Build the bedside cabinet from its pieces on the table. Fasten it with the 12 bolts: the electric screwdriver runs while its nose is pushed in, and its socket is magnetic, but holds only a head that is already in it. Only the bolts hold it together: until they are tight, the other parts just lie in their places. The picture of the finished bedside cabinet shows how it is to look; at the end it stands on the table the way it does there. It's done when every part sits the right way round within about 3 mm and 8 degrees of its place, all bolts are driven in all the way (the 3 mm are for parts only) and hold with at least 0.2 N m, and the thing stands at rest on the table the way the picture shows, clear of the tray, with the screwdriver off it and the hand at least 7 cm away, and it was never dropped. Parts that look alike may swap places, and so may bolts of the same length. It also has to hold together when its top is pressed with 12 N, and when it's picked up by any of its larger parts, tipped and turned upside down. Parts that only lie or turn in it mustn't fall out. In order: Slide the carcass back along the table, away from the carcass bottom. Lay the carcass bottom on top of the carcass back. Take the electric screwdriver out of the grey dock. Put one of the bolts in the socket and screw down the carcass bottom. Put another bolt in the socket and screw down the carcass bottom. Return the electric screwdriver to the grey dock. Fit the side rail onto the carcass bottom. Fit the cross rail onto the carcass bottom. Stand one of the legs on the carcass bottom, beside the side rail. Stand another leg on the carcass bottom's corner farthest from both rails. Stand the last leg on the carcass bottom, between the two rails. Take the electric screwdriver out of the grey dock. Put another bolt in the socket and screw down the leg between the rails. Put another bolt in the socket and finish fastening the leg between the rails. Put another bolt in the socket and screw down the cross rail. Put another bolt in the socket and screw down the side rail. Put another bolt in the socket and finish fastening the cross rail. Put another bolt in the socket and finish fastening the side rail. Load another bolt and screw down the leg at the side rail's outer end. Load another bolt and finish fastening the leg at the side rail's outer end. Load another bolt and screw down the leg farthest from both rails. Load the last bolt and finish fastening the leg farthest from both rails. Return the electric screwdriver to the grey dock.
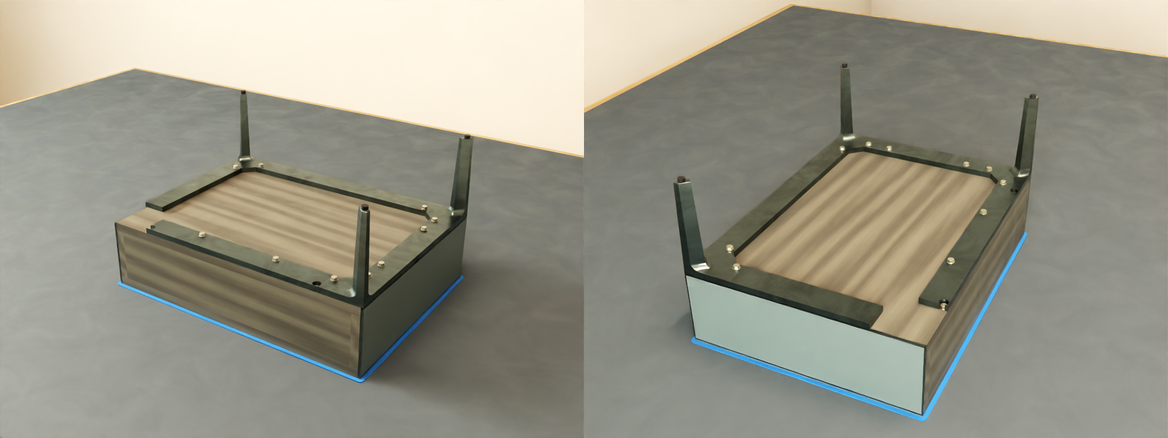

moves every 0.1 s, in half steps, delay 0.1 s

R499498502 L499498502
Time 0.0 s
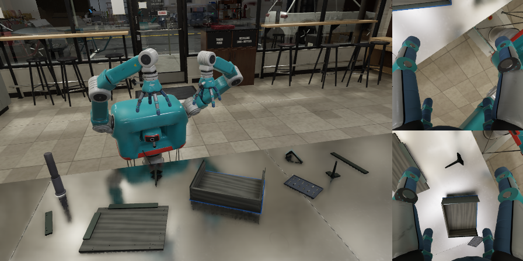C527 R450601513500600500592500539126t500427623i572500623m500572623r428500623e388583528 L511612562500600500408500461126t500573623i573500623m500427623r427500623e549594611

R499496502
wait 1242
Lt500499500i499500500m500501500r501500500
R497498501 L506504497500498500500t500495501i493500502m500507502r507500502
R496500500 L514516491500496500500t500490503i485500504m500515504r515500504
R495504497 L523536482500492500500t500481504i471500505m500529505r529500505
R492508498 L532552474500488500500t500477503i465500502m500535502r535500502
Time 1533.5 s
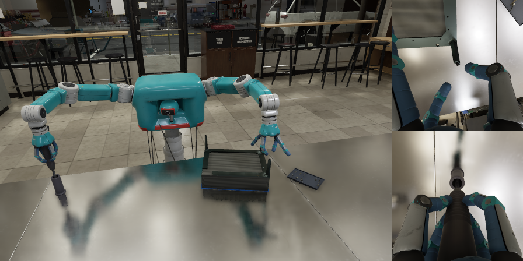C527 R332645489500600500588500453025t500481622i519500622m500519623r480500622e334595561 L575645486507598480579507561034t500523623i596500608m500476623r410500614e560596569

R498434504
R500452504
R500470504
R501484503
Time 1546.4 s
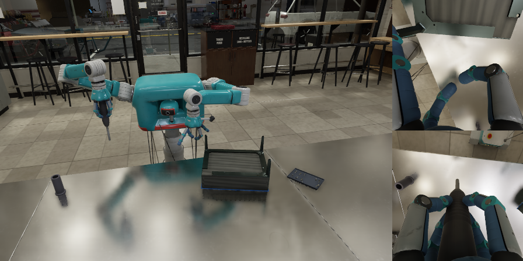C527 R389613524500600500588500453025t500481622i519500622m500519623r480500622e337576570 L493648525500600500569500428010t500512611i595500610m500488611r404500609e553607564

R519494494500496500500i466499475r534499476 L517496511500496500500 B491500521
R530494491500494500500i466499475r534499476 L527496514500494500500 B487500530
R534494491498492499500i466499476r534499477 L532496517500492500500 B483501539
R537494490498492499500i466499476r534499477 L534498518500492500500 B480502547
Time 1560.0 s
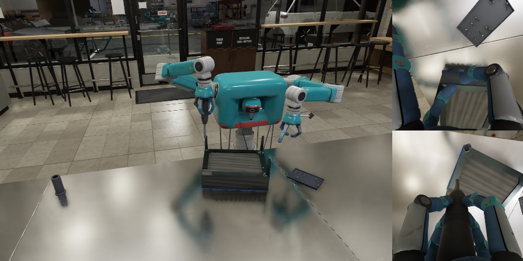C527 R506612524500600500589500454025t500481622i518500622m500519622r480500622e458579574 L609648526500600500569500428010t500512611i595500610m500488611r404500609e671607563

Ri468498478m497464473r535498475 B509500500
Ri468498478m497464473r535498475 B509500500
Ri468498478m497464473r535498475
Ri468498478m497464473r535498475
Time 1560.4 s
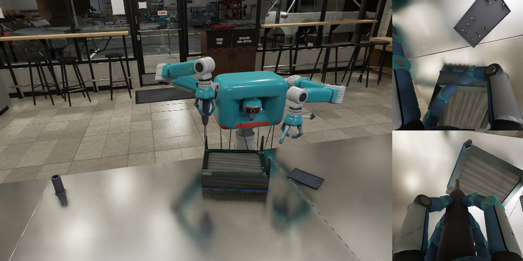C527 R506613520500600500589500453025t500481622i518500622m500519622r480500622e458579571 L610649522500600500569500428010t500512611i595500610m500488611r404500609e671607560

Ri468498478m497464473r535498475
Ri468498478m497464473r535498475
Ri468498478m497464473r535498475
Ri468498478m497464473r535498475
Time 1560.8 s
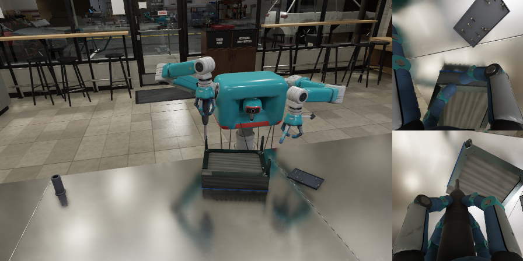C527 R506613521500600500589500454025t500481622i518500622m500519622r480500622e458579571 L610648523500600500569500428010t500512611i595500610m500488611r404500609e671607560

Ri468498478m497464473r535498475
Ri468498478m497464473r535498475
Ri468498478m497464473r535498475
Ri468498478m497464473r535498475
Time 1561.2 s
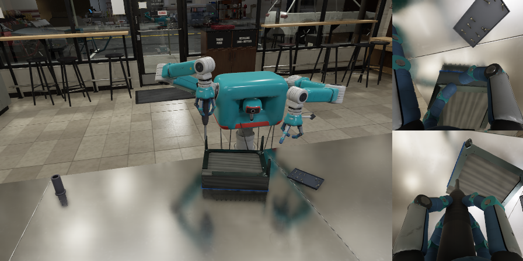C527 R506613521500600500589500454025t500481622i518500622m500519622r480500622e458579571 L610648523500600500569500428010t500512611i595500610m500488611r404500609e671607560

Ri468498478m497464473r535498475
Ri468498478m497464473r535498475
Ri468498478m497464473r535498475
Rt499526483i468498478m497464472r535498474
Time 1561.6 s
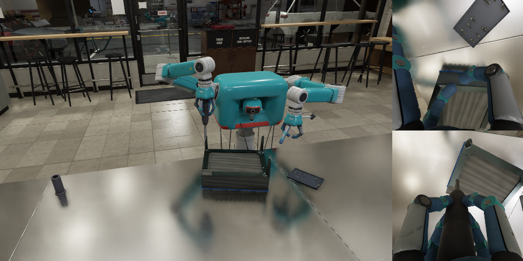C527 R506613521500600500589500454025t500481622i518500622m500519622r480500622e458579571 L610648523500600500569500428010t500512611i595500610m500488611r404500609e671607560

Rt499526483i468498478m497464472r535498474
Rt499526483i468498478m497464472r535498474
Rt499526483i468498478m497464472r535498474
Rt499526483i468498478m497464472r535498474
